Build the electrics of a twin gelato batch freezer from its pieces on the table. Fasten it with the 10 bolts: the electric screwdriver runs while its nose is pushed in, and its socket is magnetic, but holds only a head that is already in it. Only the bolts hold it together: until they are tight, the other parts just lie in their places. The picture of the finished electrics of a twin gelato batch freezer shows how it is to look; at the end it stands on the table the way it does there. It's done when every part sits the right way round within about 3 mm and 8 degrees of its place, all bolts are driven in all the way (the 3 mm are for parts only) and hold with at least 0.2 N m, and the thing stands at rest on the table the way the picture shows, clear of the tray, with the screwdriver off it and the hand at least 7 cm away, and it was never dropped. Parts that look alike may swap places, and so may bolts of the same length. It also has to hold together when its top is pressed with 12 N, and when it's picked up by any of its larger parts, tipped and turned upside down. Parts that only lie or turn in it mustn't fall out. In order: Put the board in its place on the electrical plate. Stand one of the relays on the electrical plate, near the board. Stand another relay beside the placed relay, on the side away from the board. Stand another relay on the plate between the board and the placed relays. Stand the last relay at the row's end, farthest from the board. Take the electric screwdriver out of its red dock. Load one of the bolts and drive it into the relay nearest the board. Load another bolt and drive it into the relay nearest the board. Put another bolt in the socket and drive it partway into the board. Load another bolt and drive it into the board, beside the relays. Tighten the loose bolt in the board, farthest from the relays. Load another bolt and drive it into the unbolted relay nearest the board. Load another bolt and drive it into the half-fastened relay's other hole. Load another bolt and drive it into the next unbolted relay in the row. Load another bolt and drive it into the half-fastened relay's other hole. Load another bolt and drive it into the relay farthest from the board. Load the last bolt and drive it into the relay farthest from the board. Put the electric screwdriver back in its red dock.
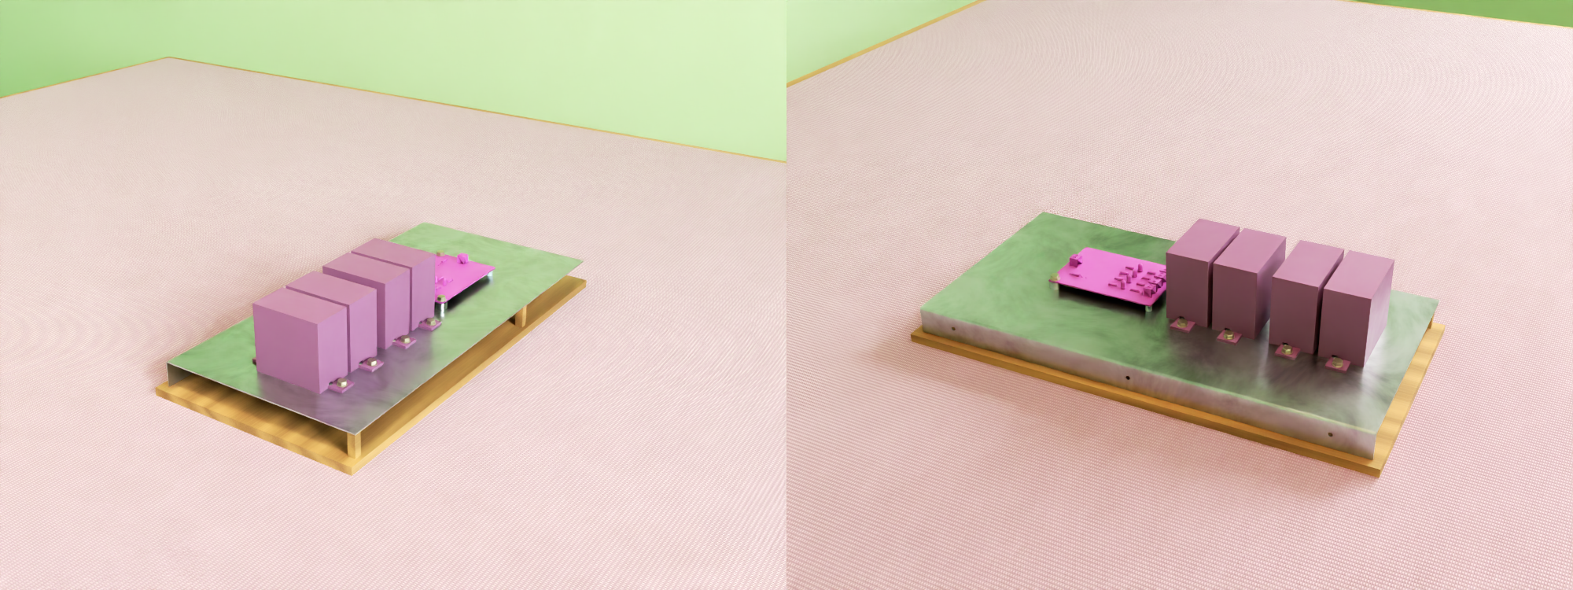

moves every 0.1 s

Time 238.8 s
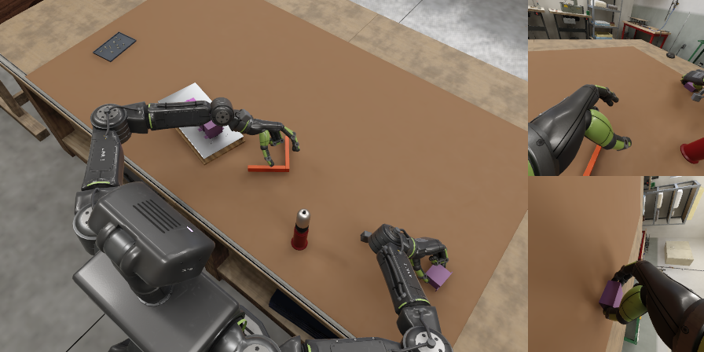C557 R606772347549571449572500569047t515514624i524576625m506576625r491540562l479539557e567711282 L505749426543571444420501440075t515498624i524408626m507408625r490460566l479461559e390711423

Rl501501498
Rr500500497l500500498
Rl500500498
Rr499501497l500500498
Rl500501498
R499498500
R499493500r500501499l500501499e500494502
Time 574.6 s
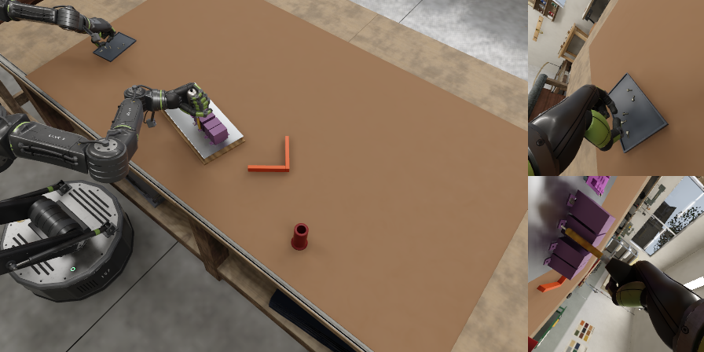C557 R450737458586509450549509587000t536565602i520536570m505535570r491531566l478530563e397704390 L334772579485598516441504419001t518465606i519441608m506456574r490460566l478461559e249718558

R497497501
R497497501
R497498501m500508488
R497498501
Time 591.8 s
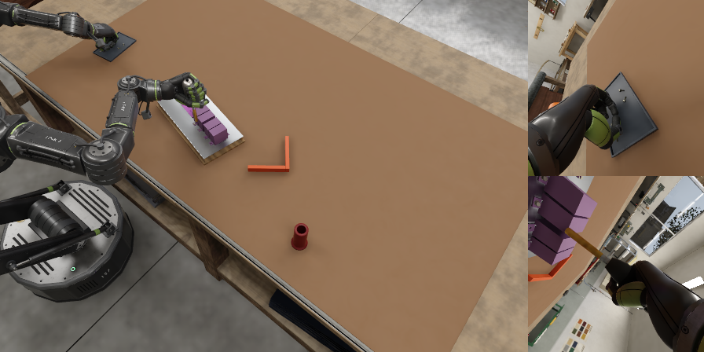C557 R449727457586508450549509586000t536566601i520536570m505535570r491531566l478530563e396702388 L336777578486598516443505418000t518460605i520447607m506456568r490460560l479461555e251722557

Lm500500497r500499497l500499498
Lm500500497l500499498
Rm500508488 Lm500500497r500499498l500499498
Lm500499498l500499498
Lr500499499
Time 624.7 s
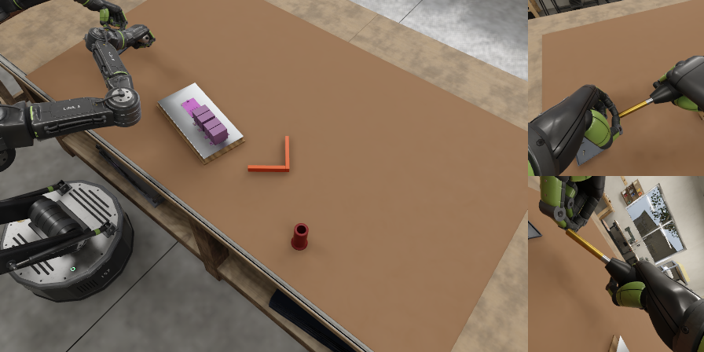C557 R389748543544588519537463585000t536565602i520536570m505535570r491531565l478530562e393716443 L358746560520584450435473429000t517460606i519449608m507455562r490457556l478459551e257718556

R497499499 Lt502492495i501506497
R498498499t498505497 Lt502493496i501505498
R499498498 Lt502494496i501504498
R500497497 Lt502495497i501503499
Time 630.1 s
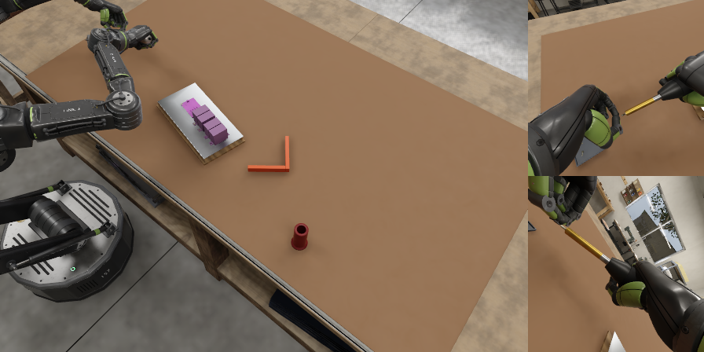C557 R392746539545588518537463585000t536565602i520536570m505535570r491531565l479530562e394715439 L358746559521584450434474429000t518460606i519449608m507457568r490458561l478460555e258718556

hold
hold
hold
hold
Rl501510488
hold
hold
Rt498505498
hold
Ri502507486
hold
Rm500508489
Rt497505496
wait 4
Lt500497499i501503498
R501497498 L497500500501498501500t500494497i501506496
R504496495 L495502501502496502500t501490494i502510493m500499499r500500498l500500499
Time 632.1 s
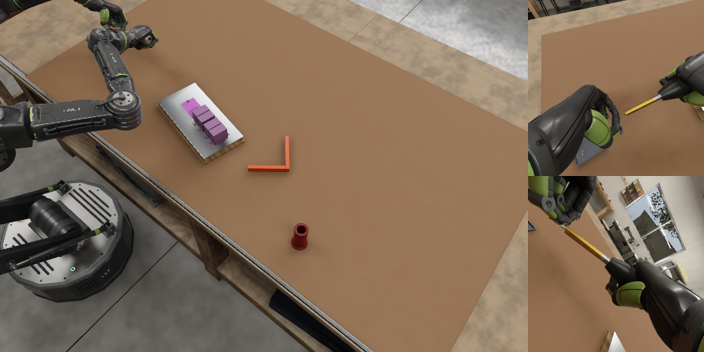C557 R393746539545588518537463585000t536565601i520536570m505535570r491531565l478530562e394715439 L358746559521584450435474429000t518459606i519449608m507457568r490458561l478460555e258718556

R510493489498501499500t498505498i501507486e504493492 L491504502504493503500t501489493i502511492m500500497r499500497l500499498
R515491482496502497500 L488507504505490505500t501489494m500500498r499500498l500500498
R523489475493502494500 L486509505506487506500t501492496i501506495m500501500r500500501l501500500
R529488470491502492500 L485510505506485507500t500499499i500499498m500500505r500500503l501502503
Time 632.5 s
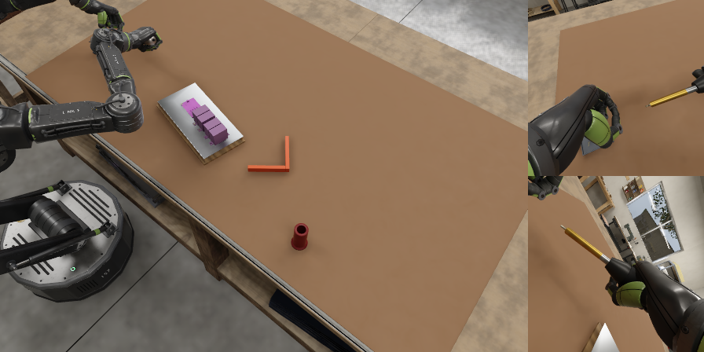C557 R400743532550586512537467587000t536565602i520536570m505535570r491531565l478530562e397711433 L354750561521589459448475418000t518459606i520450608m507457566r490458559l478459553e255717557

R533486468490503491500e507484478 L484511504506484507500t500505500i499493500m499500506r500501504l500501503
R533486467489503491500 L483511504507484506500t499506501i498492501m499500506l501502503
R534485468488503491500 L483511504507484506500m500500504r500500502l501501503e498499500
R534485469488503490500 L483510505506484505500i499498500r500500502l500500502
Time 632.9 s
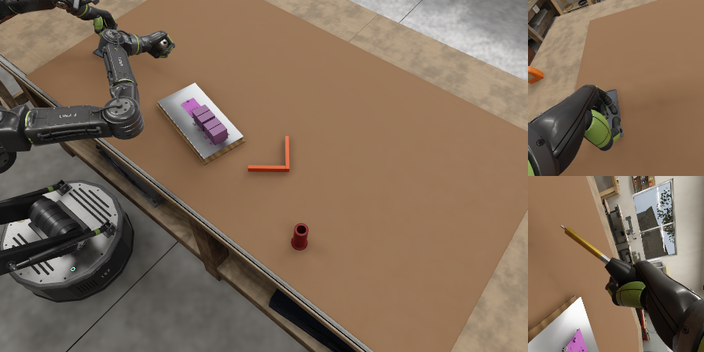C557 R415738518562579497536476590000t536565602i520536570m505535570r491531565l478530562e399705424 L347755564521594473472480406000t517463606i519442608m506457573r490459563l479462558e253718558

R534487468489503490500 L483512505506484505500r500500502
R533489467488503490500 L483514505507484504500r500500502l500500501
R532487467488503489500 L484511504507484503500
R531488467488504489500 L483510505507484503500r500501501
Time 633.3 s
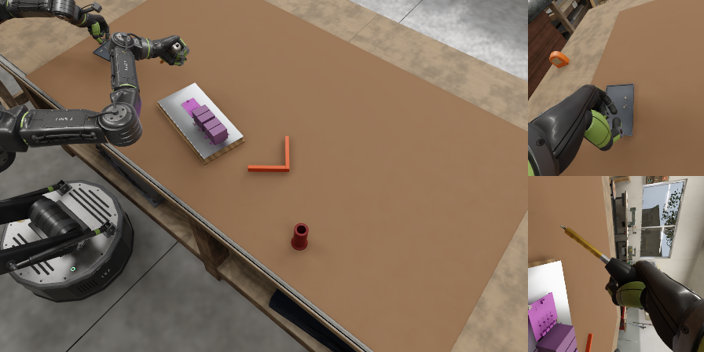C557 R431733503573566481537486592000t536565602i520536570m505535570r491531565l478530562e400702415 L340761567520597488496488401000t517464607i518442608m507457574r490459565l479461559e253719557

R532489467488504489500t498505496 L484510504507484502500
R533489468487503489500e499494484 L484511504506484502500
R533489469487503488500 L484512505506484501500e503505498
R532488469487503488500 L485513505506484500500
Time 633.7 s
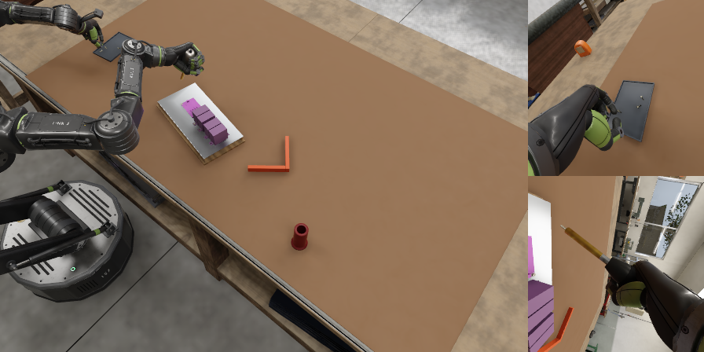C557 R446728489582547466540497592000t536566601i520536570m505535570r491531565l478530562e400700407 L333766569519598502521498402000t517464607i518442608m507457574r490460566l479462559e254722556

R531490470487504488500 L487513504505487500500
R531492471487504489500 L490513503504491501500
R529495474488503489500t498504498 L494510502503495500500
R524499477489502490500 L497507501501497500500
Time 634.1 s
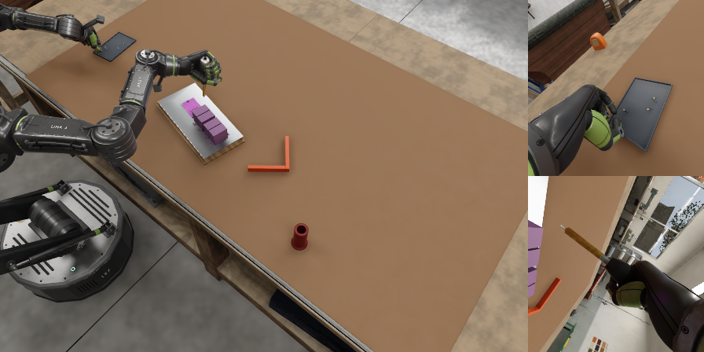C557 R461725476586524455545507589000t536566601i520536570m505535570r491531565l478530562e399700402 L330771571518598511535504406000t517464607i518442608m507457574r490460566l479462559e254725555

R516505482491502492500e499502495 L498504500500499500500
R508512487494502494500
R500517494496501496500 L498499500
R496520497t498504498
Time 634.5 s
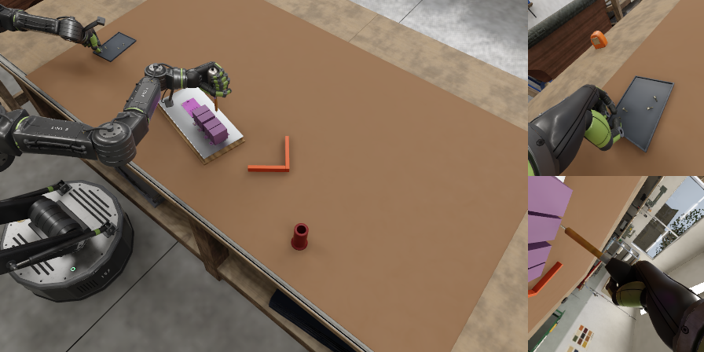C557 R466729470586510451548512587000t536566601i520536570m505535570r491531565l478530562e399702401 L329773571518598511536504407000t517464607i518442608m507457574r490460566l479462559e254726555

R495515500
R496509500500500500500l500510489
R497503500
hold
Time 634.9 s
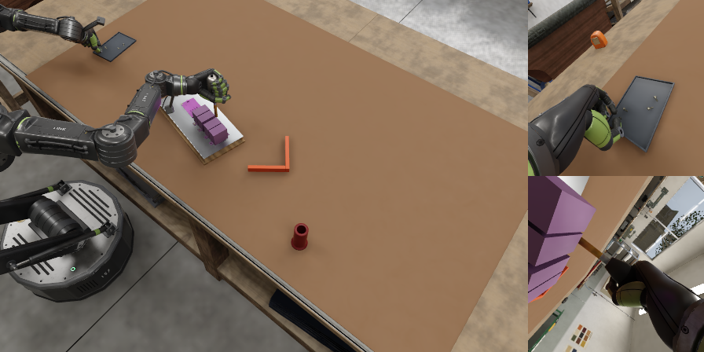C557 R465735470586509451548512587000t536565601i520536570m505535570r491531565l478530562e399705401 L329773571518598511536504407000t517464607i518442608m507457574r490460566l479462559e254726555

hold
Rl501510488
hold
hold
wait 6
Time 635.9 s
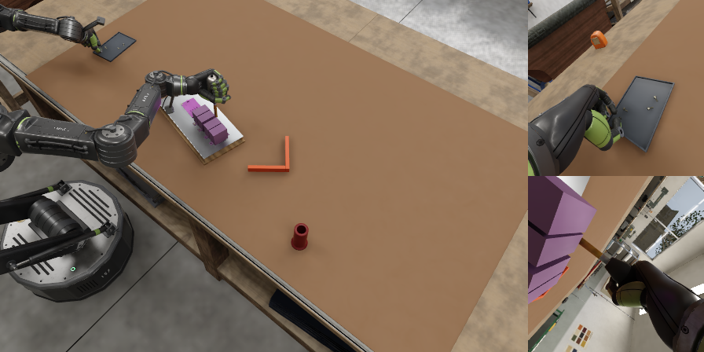C557 R465735470586509451548512587000t536565601i520536570m505535570r491531565l478530562e399705401 L329772571518598511536504407000t517464607i518442608m507457574r490460566l479462559e254726555

Rt497504498
hold
hold
hold
hold
Rl502510488
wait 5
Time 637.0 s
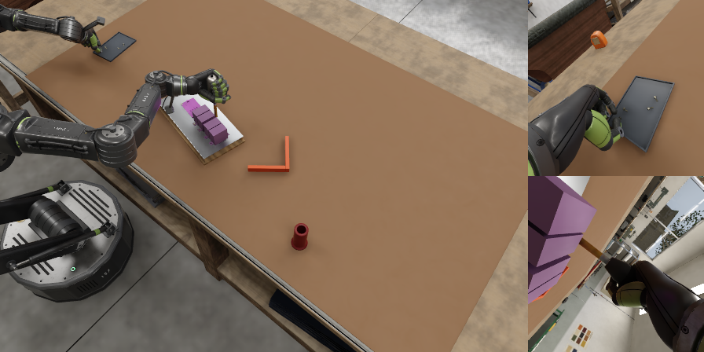C557 R465735470586509451548512587000t536565602i520536570m505535570r491531565l478530562e399705401 L329772571518598511536504407000t517464607i518442608m507457574r490460566l479462559e254726555

Rt498505498
Rm500509489
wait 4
Rt498505496
Rl501510487
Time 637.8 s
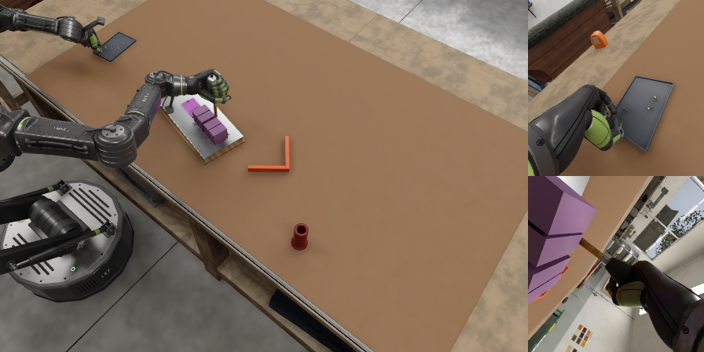C557 R465735470586509451548512587000t536565603i520536570m506535570r491531565l478530562e399705401 L329772571518598511536504407000t517464607i518442608m507457574r490460566l479462559e254726555

hold
Rt498505497
hold
Rl501510488
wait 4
Rt498504498
hold
hold
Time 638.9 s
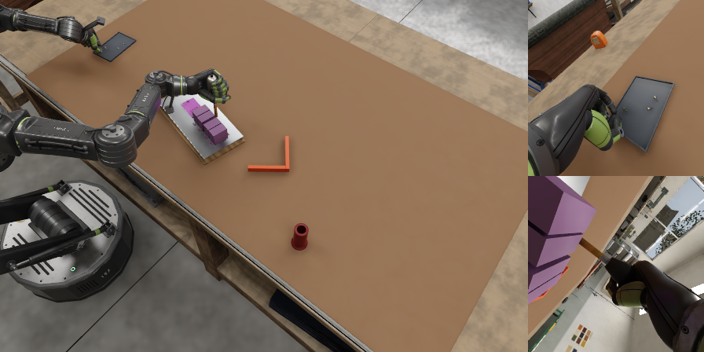C557 R465735470586509451548512587000t536565602i520536570m506535570r491531565l478530562e399705401 L329772571518598511536504407000t517464607i518442608m507457574r490460566l479462559e254726555

hold
hold
R498499499
R497501499
R497501499
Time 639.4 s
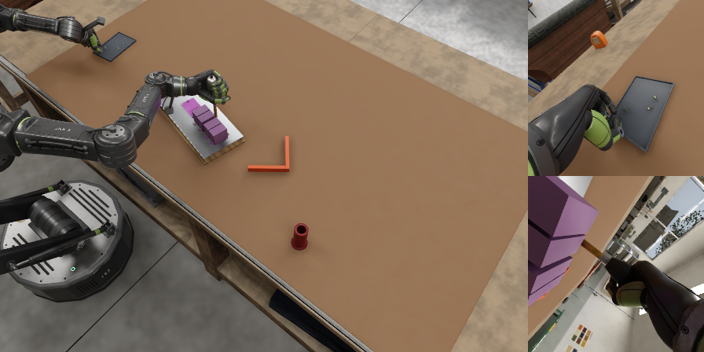C557 R464736470586509451548512587000t536565602i520536570m506535570r491531565l478530562e399705401 L329772571518598511536504407000t517464607i518442608m507457574r490460566l479462559e254726555

R497501499i502507486
R497501500
R498501500
R498500500
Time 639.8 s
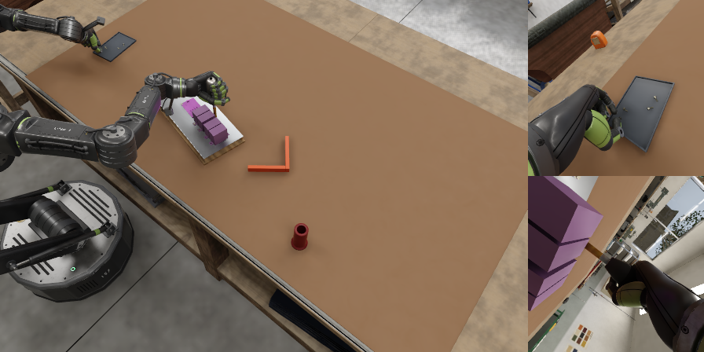C557 R464737470586509451548512587000t536565602i520536570m506535570r491531565l478530562e399705401 L329772571518598511536504407000t517464607i518442608m507457574r490460566l479462559e254726555

R498500499
hold
R499499499
R499500499
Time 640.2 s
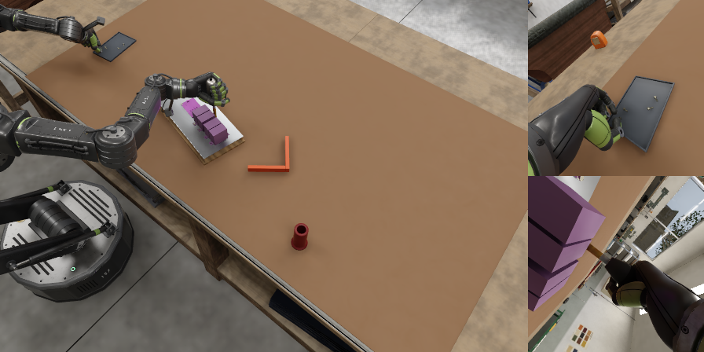C557 R464738469586509451548512587000t536565602i520536570m506535570r491531565l478530562e399705401 L329772571518598511536504407000t517464607i518442608m507457574r490460566l479462559e254726555

R499501499
R499501499
R500501499
R500500499
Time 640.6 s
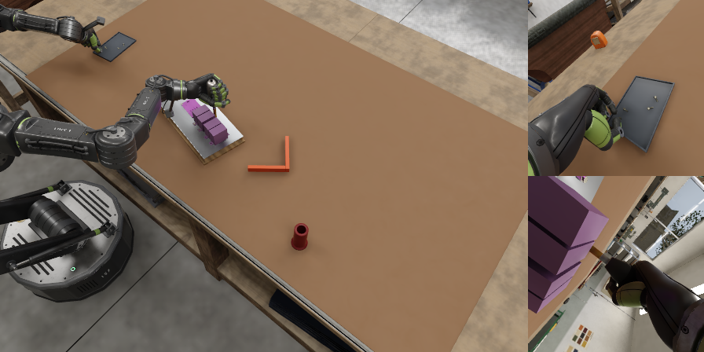C557 R464739469586510451548512587000t536565602i520536570m506535570r491531565l478530562e399706401 L329772571518598511536504407000t517464607i518442608m507457574r490460566l479462559e254726555

Rl501511489
Rm499508489
hold
Rl501510488
hold
Ri501507486
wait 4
R499500500
R499501500
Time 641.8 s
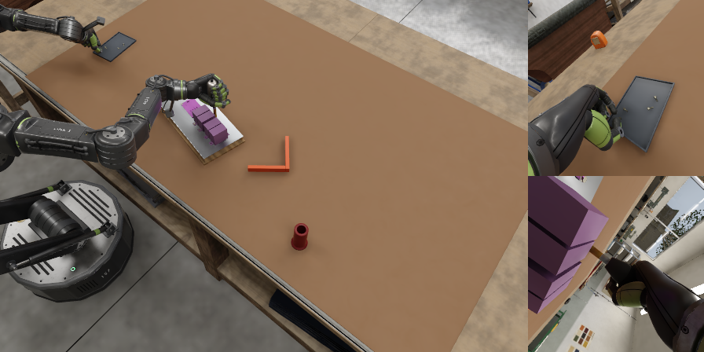C557 R464739469586510450548512587000t536565602i520536570m505535570r491531565l478530562e399706401 L329772571518598511536504407000t517464607i518442608m507457574r490460566l479462559e254726555

R499502500
R499503501
R498504501
R498504501
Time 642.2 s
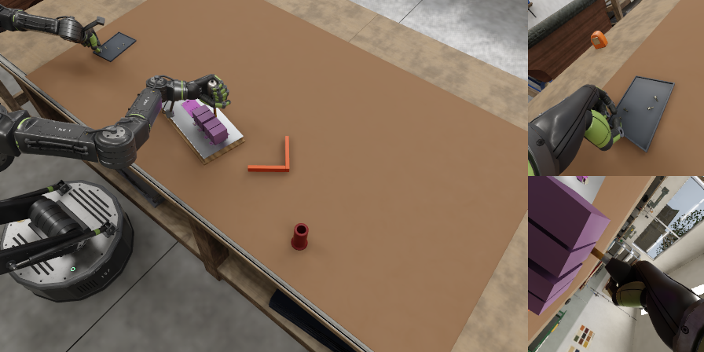C557 R464740469586510450548512587000t536565602i520536570m505535570r491531565l478530562e399706401 L329772571518598511536504407000t517464607i518442608m507457574r490460566l479462559e254726555

Rm500508489
R499503501
R499503501
hold
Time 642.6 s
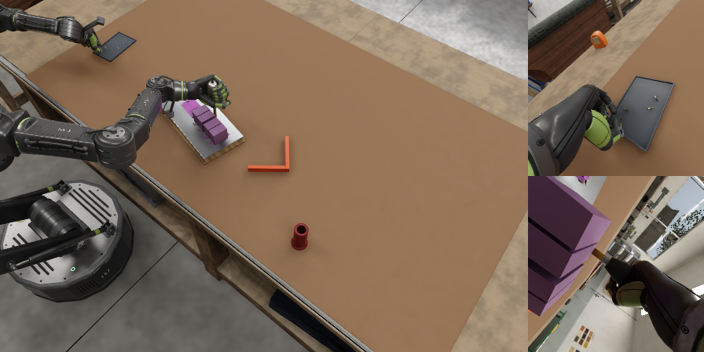C557 R464740469586511451548512587000t536565602i520536570m505535570r491531565l478530562e399706402 L329772571518598511536504407000t517464607i518442608m507457574r490460566l479462559e254726555

R498504500
hold
hold
Rl501510487
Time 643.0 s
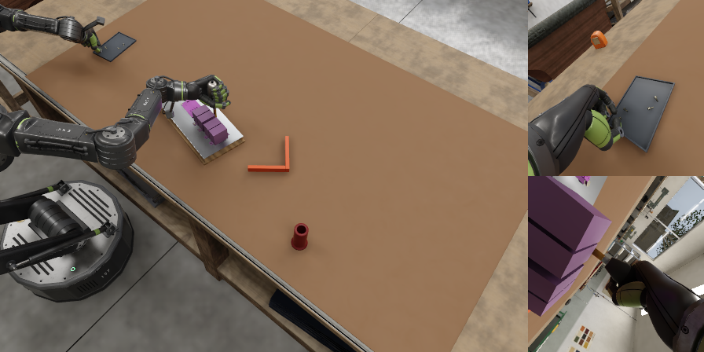C557 R464740469586511451548512587000t536565602i520536570m505535570r491531565l478530562e399706401 L329772571518598511536504407000t517464607i518442608m507457574r490460566l479462559e254726555

hold
hold
hold
Rt498505497
